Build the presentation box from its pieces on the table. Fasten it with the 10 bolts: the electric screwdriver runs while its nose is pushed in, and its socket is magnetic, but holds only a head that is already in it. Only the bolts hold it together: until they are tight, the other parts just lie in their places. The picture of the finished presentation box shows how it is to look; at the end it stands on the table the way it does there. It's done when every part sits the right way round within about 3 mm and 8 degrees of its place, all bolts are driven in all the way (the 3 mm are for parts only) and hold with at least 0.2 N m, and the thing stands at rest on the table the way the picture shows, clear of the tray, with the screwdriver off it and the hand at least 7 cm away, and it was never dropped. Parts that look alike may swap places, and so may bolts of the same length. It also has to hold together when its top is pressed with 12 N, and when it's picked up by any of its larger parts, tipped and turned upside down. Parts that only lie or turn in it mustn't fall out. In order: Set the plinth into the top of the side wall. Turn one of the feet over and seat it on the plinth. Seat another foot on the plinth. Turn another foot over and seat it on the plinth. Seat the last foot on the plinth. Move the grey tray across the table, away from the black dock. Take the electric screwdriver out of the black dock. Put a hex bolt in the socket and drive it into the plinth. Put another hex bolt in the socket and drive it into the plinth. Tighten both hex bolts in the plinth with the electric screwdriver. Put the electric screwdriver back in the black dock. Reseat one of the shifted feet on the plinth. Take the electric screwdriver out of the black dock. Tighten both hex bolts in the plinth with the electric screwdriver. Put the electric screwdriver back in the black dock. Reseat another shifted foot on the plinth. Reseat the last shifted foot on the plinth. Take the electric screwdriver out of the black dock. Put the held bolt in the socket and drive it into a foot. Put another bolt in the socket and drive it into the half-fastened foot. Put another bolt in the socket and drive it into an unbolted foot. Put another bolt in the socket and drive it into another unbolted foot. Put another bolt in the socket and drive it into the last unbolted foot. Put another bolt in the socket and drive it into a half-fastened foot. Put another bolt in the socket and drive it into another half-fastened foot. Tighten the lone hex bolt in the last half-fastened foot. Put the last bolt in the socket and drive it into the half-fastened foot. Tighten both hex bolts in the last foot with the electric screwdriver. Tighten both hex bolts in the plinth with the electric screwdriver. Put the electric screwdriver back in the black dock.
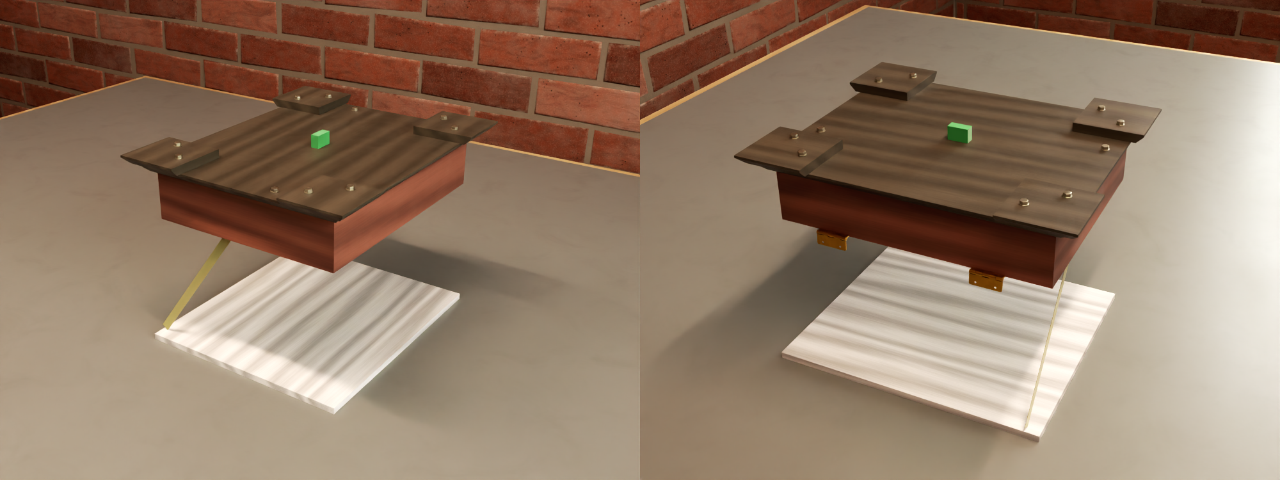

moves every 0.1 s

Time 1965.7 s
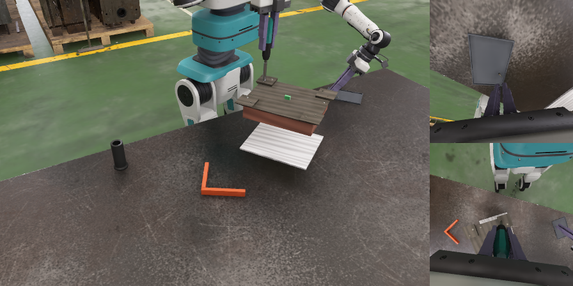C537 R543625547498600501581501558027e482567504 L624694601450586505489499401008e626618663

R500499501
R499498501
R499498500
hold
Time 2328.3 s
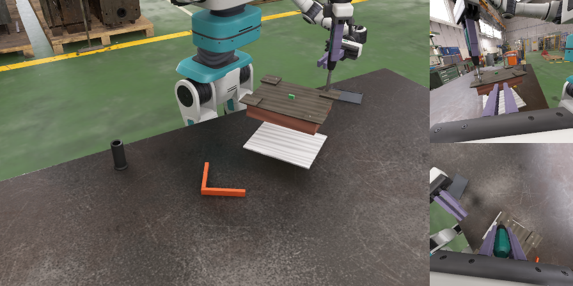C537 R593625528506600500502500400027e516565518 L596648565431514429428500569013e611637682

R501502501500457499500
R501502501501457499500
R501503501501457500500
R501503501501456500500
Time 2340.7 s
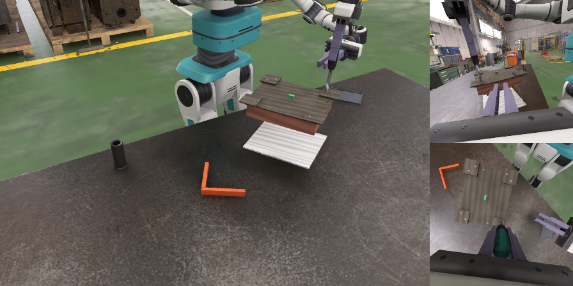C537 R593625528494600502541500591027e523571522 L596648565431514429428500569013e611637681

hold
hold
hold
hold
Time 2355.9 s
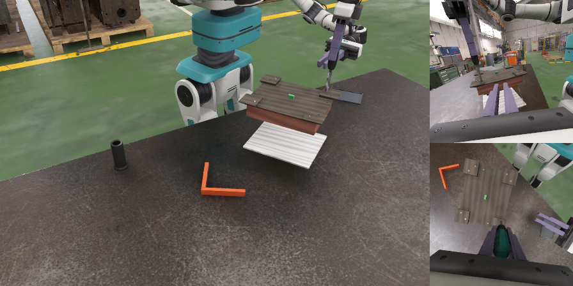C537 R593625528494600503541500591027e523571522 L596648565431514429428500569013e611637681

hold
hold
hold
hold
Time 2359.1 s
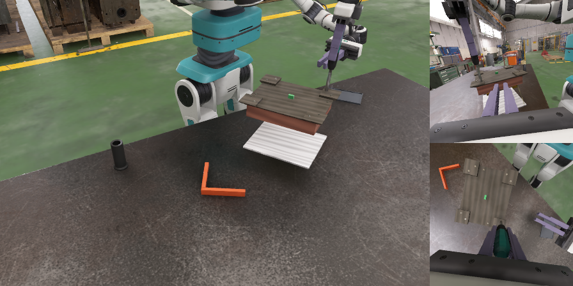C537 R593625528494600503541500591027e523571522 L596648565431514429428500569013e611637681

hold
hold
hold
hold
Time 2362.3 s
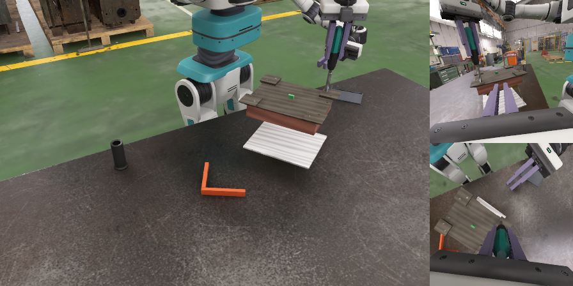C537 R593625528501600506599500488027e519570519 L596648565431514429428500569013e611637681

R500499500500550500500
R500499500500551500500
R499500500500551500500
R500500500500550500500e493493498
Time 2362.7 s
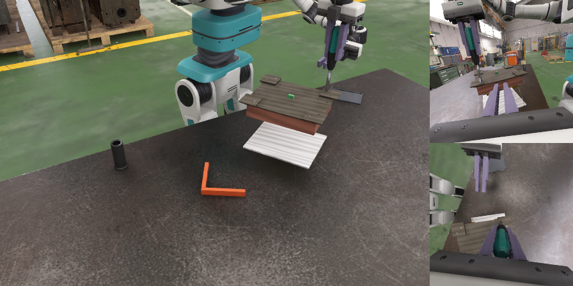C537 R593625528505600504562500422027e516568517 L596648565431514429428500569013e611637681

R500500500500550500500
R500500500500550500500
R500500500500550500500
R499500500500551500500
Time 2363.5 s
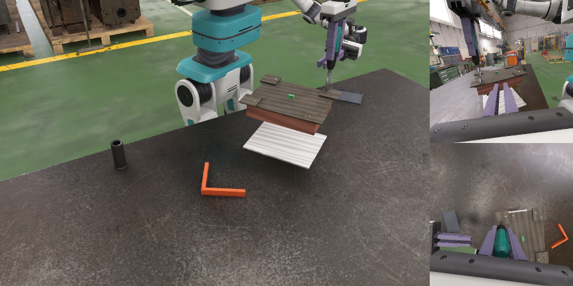C537 R593625528505600495424500436027e516562519 L596648565431514429428500569013e611637681

R500499500500551500500
R499499500500550500500
R500499500500550500500
R500499500499550501500
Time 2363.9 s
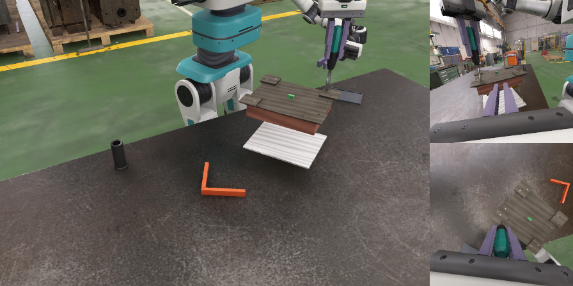C537 R593625528500600494400500507027e518560522 L596648565431514429428500569013e611637682

R500499500499550501500
R499499500499550500500
R499499500500550500500
R499499500500550500500
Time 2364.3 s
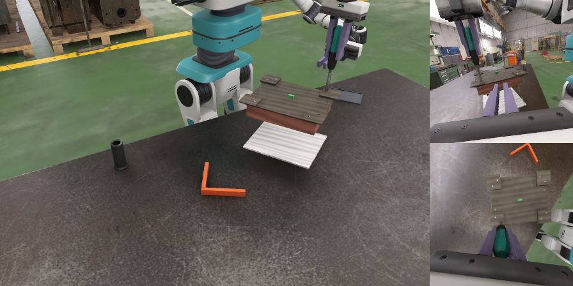C537 R593625528495600495433500575027e521559525 L596648565431514429428500569013e611637682

R500499501500541501500
R500499501500521501500
hold
hold
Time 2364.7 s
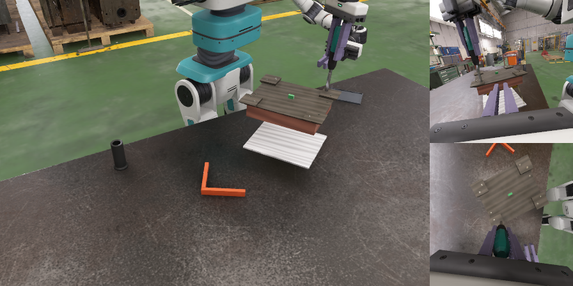C537 R593625528494600497457500590027e523559526 L596648565431514429428500569013e611637682

R499499500
hold
hold
hold
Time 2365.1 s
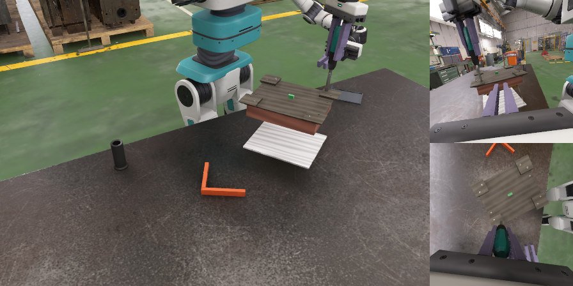C537 R593625528494600497457500590027e522559526 L596648565431514429428500569013e611637681

hold
hold
hold
hold
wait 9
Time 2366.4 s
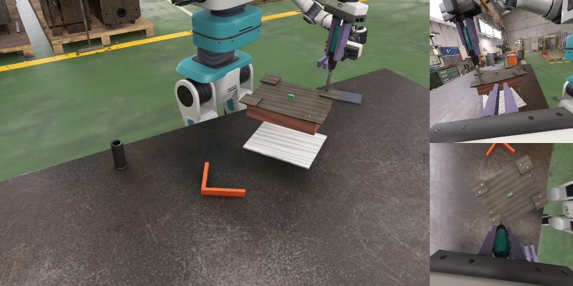C537 R593625528494600497457500590027e522559526 L596648565431514429428500569013e611637681

hold
hold
hold
hold
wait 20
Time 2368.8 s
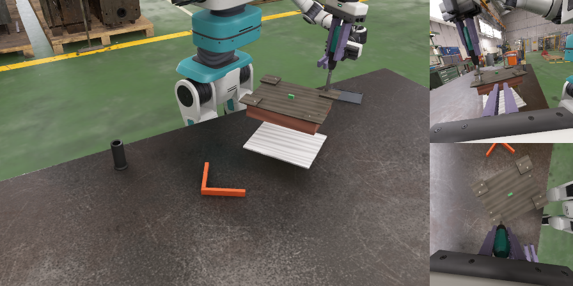C537 R593625528494600497457500590027e522559526 L596648565431514429428500569013e611637681

hold
hold
hold
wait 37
R499497500
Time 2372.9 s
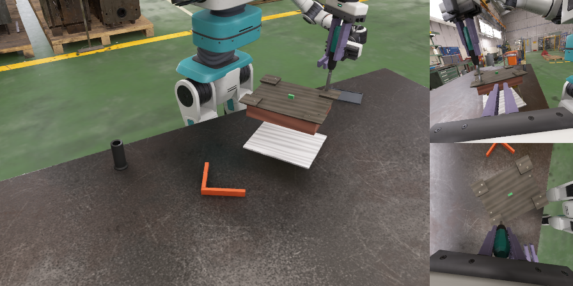C537 R593625528494600497457500590027e522559526 L596648565431514429428500569013e611637681

R499495500
R499494500501497501500
R500495501501489501500
R501498501501476500500
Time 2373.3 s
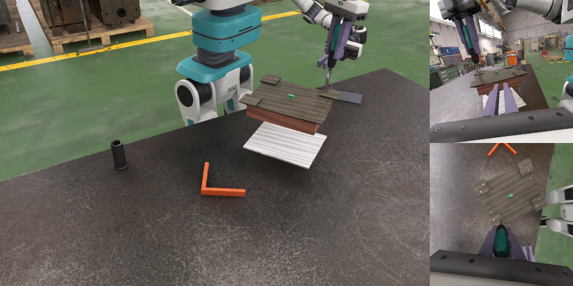C537 R593623528493600498450498587027e523559526 L596648565431514429428500569013e611637681

R500499500502464500500
R499499500503457501500
R500499500504454501500
R501499500504453501500
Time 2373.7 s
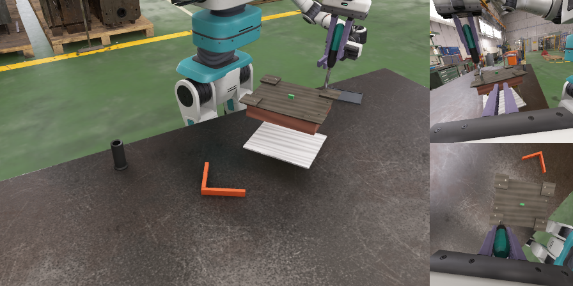C537 R593623528493600498409495541027e523560525 L596648565431514429428500569013e611637681

R501500499503453501500
R501499500503453501500e500501500
R500499501503452501500
R499499501503452500500
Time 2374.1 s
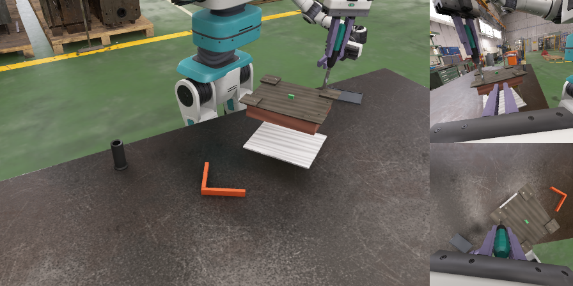C537 R593623528493600498405493469027e523562525 L596648565431514429428500569013e611637681

R499499500504453500500
R500499499504453501500
R500499499503452501500
R500499500503452501500
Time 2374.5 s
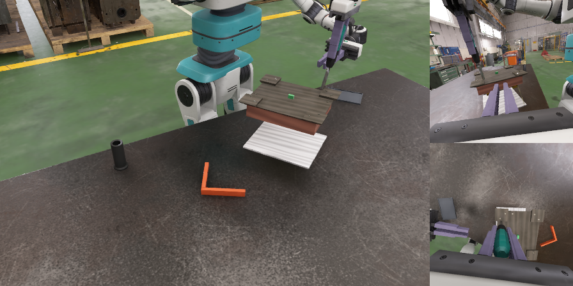C537 R593623528493600498450495414027e523564524 L596648565431514429428500569013e611637681

R500499501504453500500
R500499501504453500500
R500499500503452500500
R501499500503452500500
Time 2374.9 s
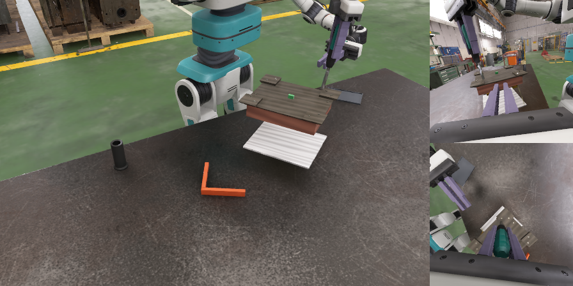C537 R593623528494600499520500402027e523565523 L596648565431514429428500569013e611637681

R500499500504452501500
R499499501504453501500
R499499501503453500500
R500499500503452500500
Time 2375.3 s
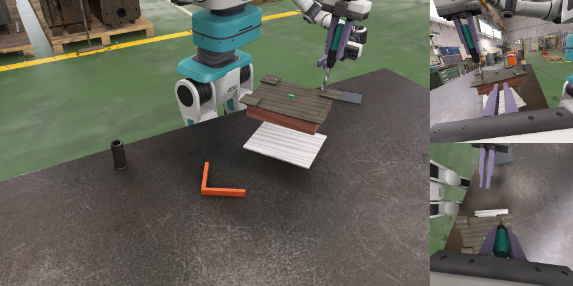C537 R593623528494600500580505441027e523567523 L596648565431514429428500569013e611637681

R500499500504452500500
R500499500504453500500
R500499500503453500500
R500499500503452500500
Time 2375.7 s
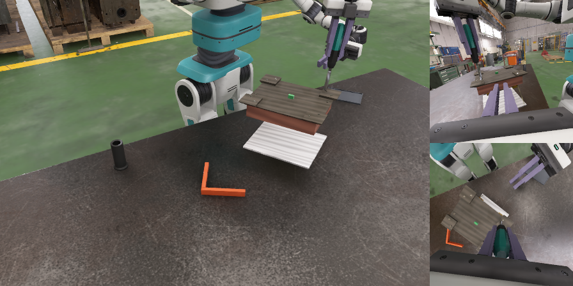C537 R593623528494600501599506510027e523568523 L596648565431514429428500569013e611637681

R500500500504452500500
R500500500504452500500
R500499500503453499500
R500499500503454499500
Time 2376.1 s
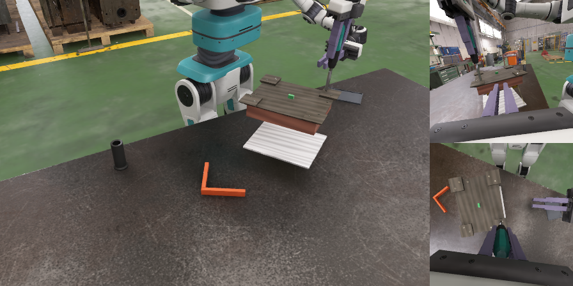C537 R593623528493600501567503574027e524570523 L596648565431514429428500569013e611637681

R500499500503460499500
R500500500502472500500
R500500500501484500500
hold
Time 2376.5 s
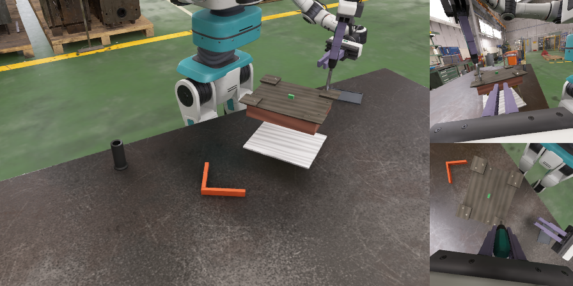C537 R593624528493600502528500596027e524570523 L596648565431514429428500569013e611637681

hold
R499499501500500500500
hold
R500500500
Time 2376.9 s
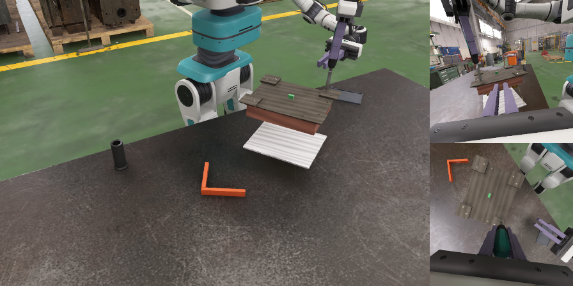C537 R593624528493600502527500596027e524570523 L596648565431514429428500569013e611637681

R500500499
hold
hold
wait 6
R500500500
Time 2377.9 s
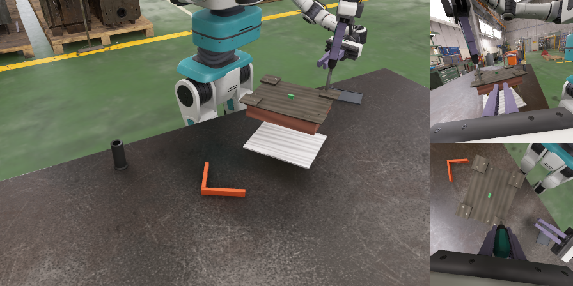C537 R593624528493600502527500596027e524571523 L596648565431514429428500569013e611637681

R501501500
R501502500500508500500
R500502501500518500500
R500502501500523500500
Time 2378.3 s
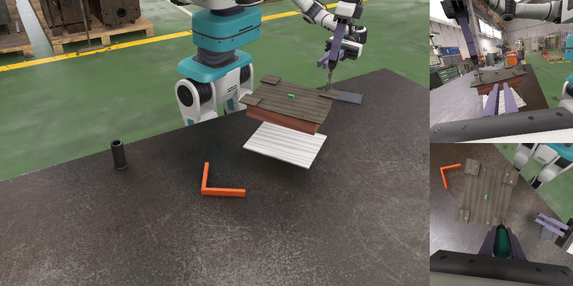C537 R594625528494600503544500590027e524571523 L596648565431514429428500569013e611637681

R500502501500524500500
R499501501500524500500
R499499500501524499500
R499499500501524500500e495497497
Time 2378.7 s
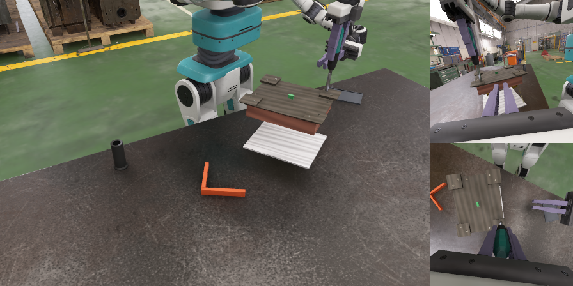C537 R593625528496600505574500567027e522571521 L596648565431514429428500569013e611637681

R500499500500524500500
R500500500500524500500
R500500500501524500500
R501499500500524500500
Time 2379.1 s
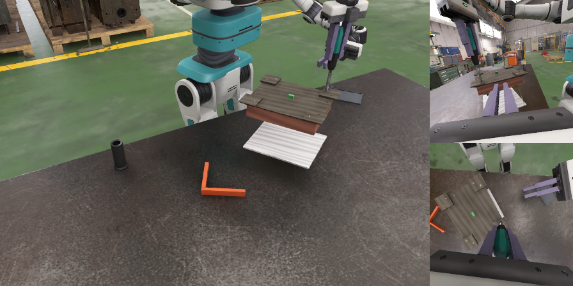C537 R593625528498600507593500536027e521570520 L596648565431514429428500569013e611637681

R501499501500524500500
R501499501500524500500
R500499501500524500500
R499499501501524499500
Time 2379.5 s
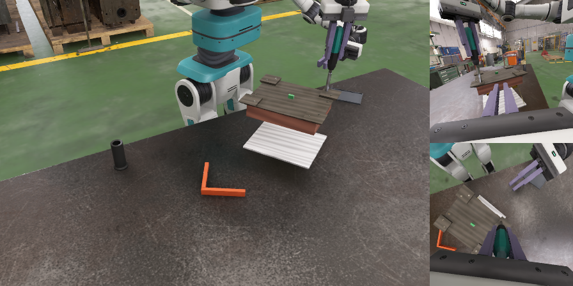C537 R594625528500600506600500499027e520570519 L596648565431514429428500569013e611637681

R499499501501524499500
R500499500501524500500
R500499500501524500500
R500498500501524500500
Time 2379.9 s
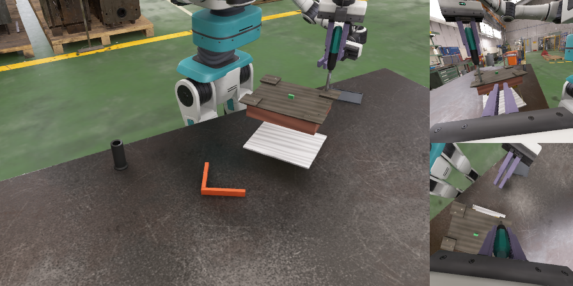C537 R593625528503600507593500463027e517570517 L596648565431514429428500569013e611637681

R501498500500524500500
R501498500500524500500
R501498500500524500500
R500499500500524500500
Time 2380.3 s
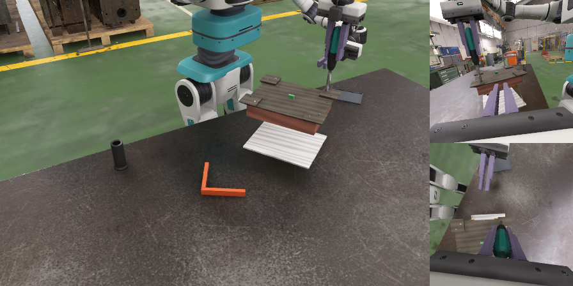C537 R594625528504600505573500432027e517569517 L596648565431514429428500569013e611637681

R500499501500524499500e496494499
R499499501500524499500
R499498501501524500500
R499498500501524500500
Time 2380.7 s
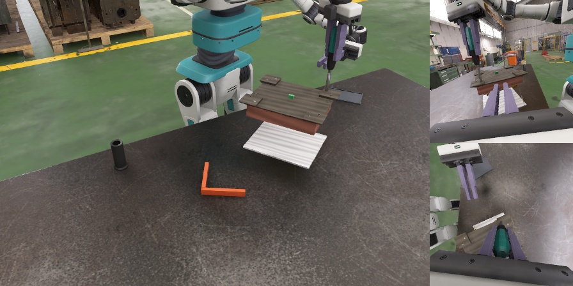C537 R593625528506600503543500410027e515567517 L596648565431514429428500569013e611638682

R500498500501524500500
R500499500500524500500
R500499500500524500500
R500499500500524500500
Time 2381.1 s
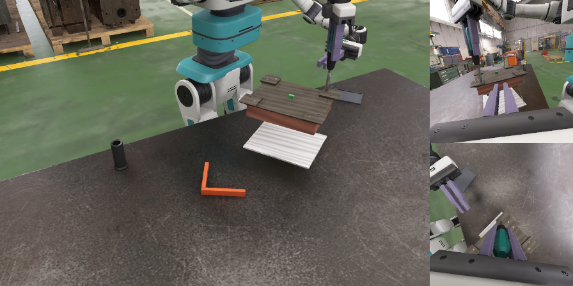C537 R593625528507600501507500400027e514566517 L596648565431514429428500569013e611638682

R501499501500525500500
R500499501500524500500
R500499501500524500500
R500499500500524500500
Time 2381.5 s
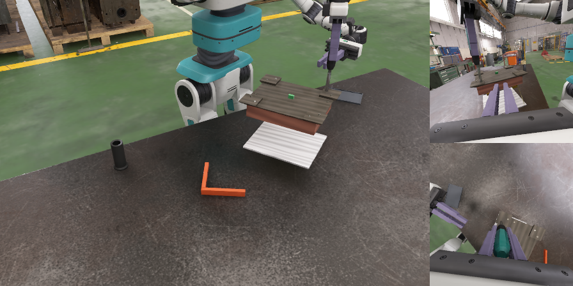C537 R593625528507600498470500405027e515565517 L596648565431514429428500569013e611638682

R500499500500524500500
R499499500500524500500
R499499500500524500500
R499499499500524500500
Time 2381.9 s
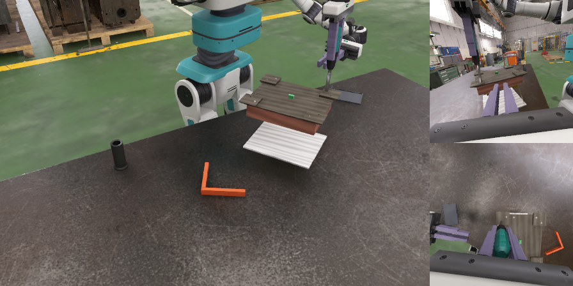C537 R593625528506600496437500422027e515564518 L596648565431514429428500569013e611638682

R500499499500524500500
R500499499500524501500
R499499500500524501500
R499499501499516500500
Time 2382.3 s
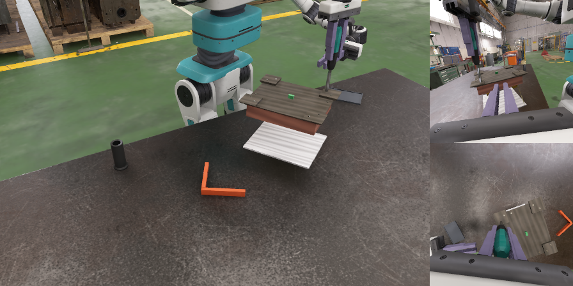C537 R593625528503600494414500449027e517563520 L596648565431514429428500569013e611638682

R499499501499506500500
hold
hold
hold
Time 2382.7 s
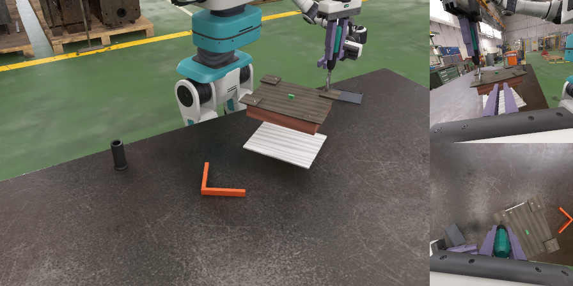C537 R593625528504600494413500451027e517562520 L596648565431514429428500569013e611638682

R499499500500506501500
R499499500500523501500e503494505
R499499501500533500500
R500499501500521501500
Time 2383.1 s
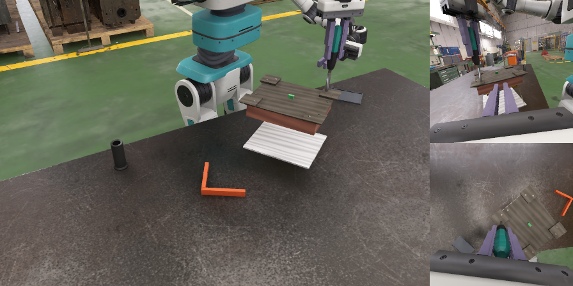C537 R593625528502600493402500482027e518561521 L596648565431514429428500569013e611637681

R500499501500506501500
hold
R499499500500500500500
hold
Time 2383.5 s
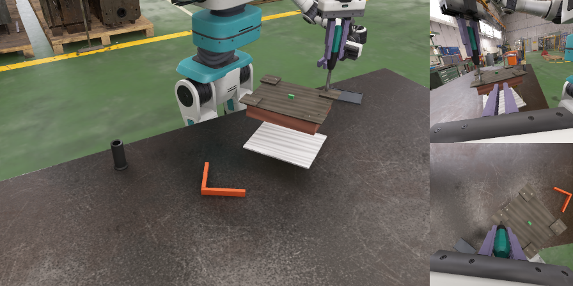C537 R593625528501600493401500484027e518560521 L596648565431514429428500569013e611637681

hold
hold
R499500500
R499501500
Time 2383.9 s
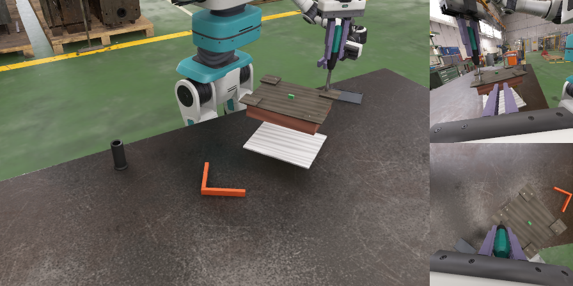C537 R593625528501600493401500484027e518561521 L596648565431514429428500569013e611637681

R499502500
hold
hold
hold
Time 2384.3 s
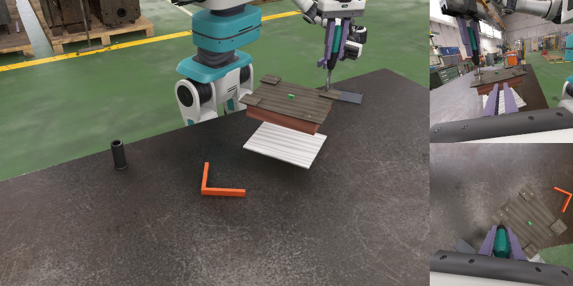C537 R593625528501600493401500484027e518561521 L596648565431514429428500569013e611637681

hold
hold
hold
hold
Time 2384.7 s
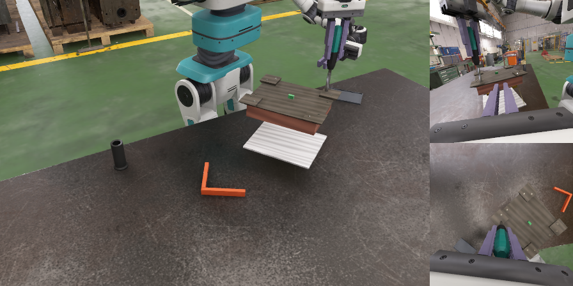C537 R593625528501600493401500484027e518561521 L596648565431514429428500569013e611637681

R500502500
R500503500
hold
hold
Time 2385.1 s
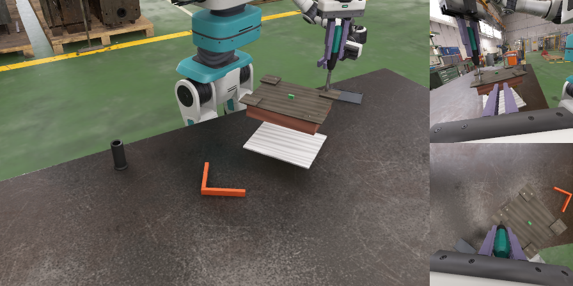C537 R593625528501600493401500484027e518561521 L596648565431514429428500569013e611637681

hold
hold
hold
hold
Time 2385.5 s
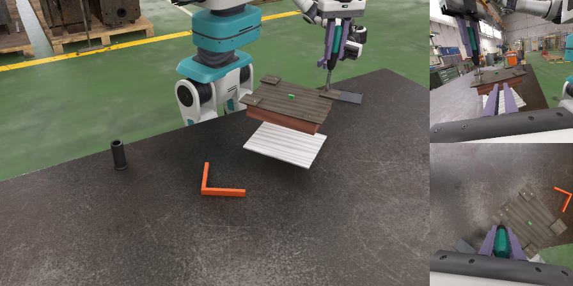C537 R593625528501600493401500484027e518561521 L596648565431514429428500569013e611637681

hold
R499503500500512501500
R499503500500532501500
R500503500500545501500
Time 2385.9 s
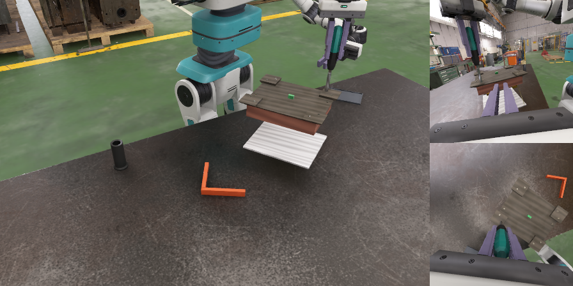C537 R593625528499600493401500515027e519560522 L596648565431514429428500569013e611637681

R500503500500547501500
R499503500500544500500
R499503500500540500500
R499502501500535500500
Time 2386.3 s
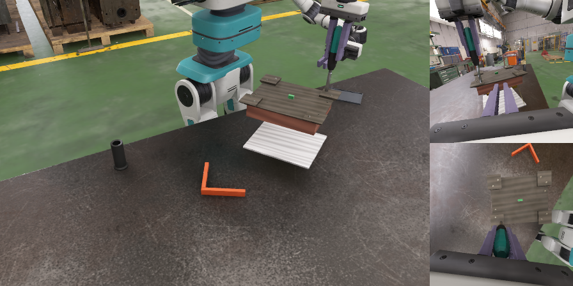C537 R593625528495600495430500571027e521560524 L596648565431514429428500569013e611637681

R500502501500529501500
R500502501500521501500
R500503501500514501500
R500503501501508500500
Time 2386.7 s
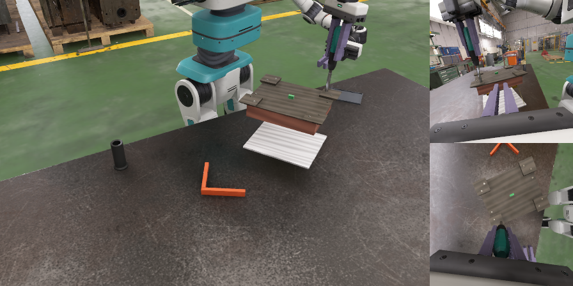C537 R593625529494600496453501588027e522559526 L596648565431514429428500569013e611637681

hold
hold
hold
R500502501
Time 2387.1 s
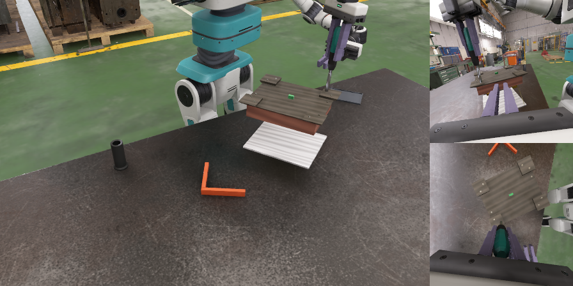C537 R593625528494600496454501589027e522559526 L596648565431514429428500569013e611637681

hold
R499501501
R499499501
hold
